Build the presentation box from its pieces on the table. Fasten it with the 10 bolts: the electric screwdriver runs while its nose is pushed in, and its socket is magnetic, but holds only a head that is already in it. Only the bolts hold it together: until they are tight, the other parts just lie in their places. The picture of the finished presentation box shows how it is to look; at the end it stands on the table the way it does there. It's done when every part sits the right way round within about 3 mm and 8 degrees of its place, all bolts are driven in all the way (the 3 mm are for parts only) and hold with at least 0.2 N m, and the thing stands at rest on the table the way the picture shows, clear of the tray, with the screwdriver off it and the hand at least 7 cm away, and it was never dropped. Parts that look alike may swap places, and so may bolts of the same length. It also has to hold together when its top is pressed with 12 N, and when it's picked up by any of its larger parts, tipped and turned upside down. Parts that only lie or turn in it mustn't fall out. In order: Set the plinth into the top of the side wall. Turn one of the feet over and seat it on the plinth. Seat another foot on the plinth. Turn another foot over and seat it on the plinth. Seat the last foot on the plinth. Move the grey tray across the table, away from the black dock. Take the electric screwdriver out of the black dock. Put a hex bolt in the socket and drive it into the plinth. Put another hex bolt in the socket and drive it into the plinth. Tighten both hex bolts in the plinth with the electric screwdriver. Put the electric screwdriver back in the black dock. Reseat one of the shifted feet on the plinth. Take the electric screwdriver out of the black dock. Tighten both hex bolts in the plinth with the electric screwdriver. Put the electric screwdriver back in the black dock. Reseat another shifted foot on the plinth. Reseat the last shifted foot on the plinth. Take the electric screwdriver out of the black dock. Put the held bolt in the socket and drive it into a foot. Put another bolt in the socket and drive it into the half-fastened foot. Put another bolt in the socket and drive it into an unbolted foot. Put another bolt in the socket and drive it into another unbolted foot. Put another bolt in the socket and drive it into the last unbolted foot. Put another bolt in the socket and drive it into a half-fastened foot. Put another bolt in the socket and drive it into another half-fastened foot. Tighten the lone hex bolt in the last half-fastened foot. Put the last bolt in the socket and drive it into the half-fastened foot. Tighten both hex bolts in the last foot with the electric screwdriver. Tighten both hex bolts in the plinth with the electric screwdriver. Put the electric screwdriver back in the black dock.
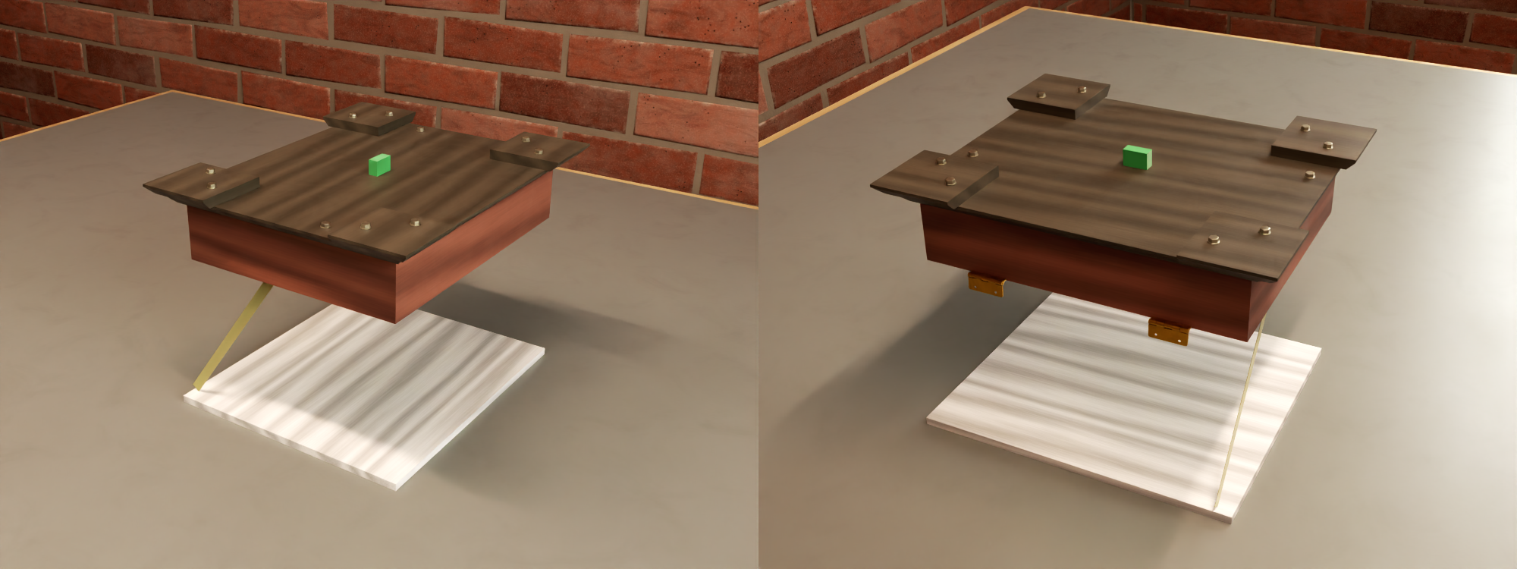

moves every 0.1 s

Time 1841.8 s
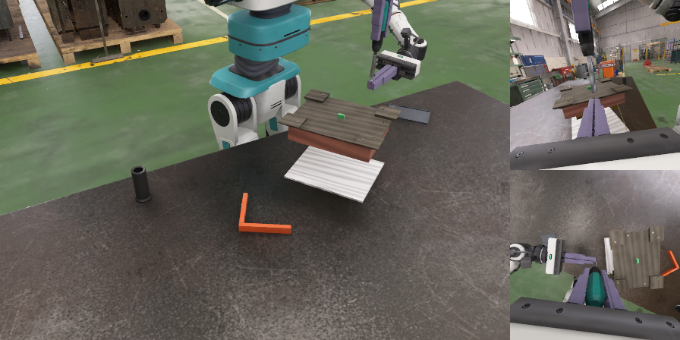C537 R586614554502600498432500427027e516547527 L586650554432514428428500569002e620627675

R502508499
R501507500
R500506500
R500505500
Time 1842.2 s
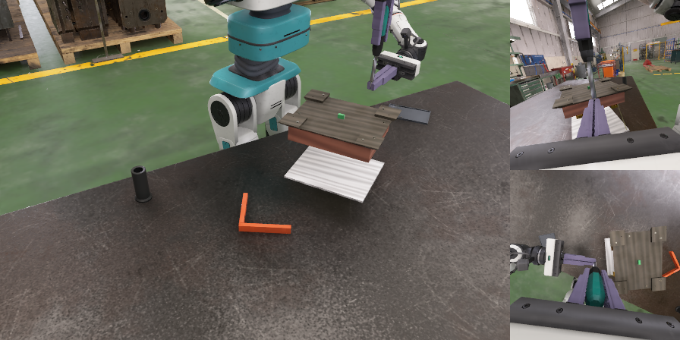C537 R587617554502600498432500427027e517549526 L586651554432514428428500569002e620627675

R500506499 L500498500
R500505499
R500505499
hold
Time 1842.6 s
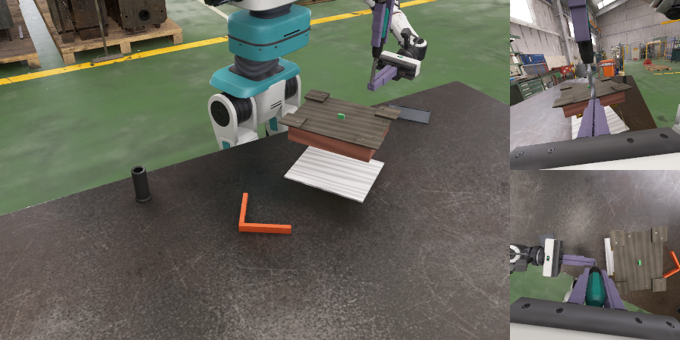C537 R587618554501600498432500427027e517549526 L586651554432515428427500569001e620627675

hold
hold
R500502500
R500501500
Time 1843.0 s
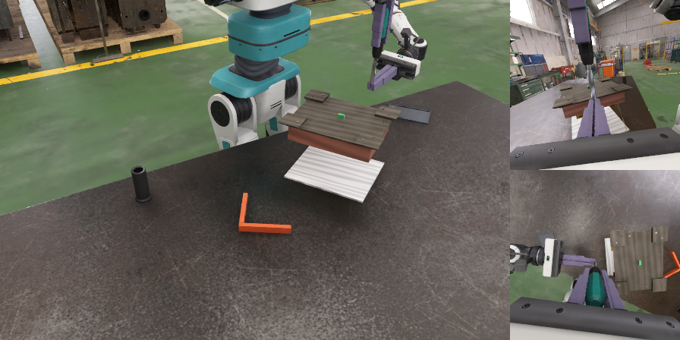C537 R587618554501600498432500427027e517549526 L586651554432514428428500569002e620627675

R499499500
R499498500
R499498501
R499499501
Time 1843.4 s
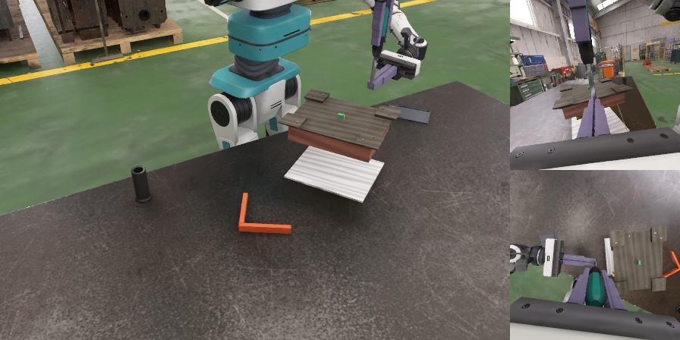C537 R587617554502600498432500427027e517549526 L586650554432514428428500569002e620627675

hold
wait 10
L500500500500500500515
L500500500500500500511
hold
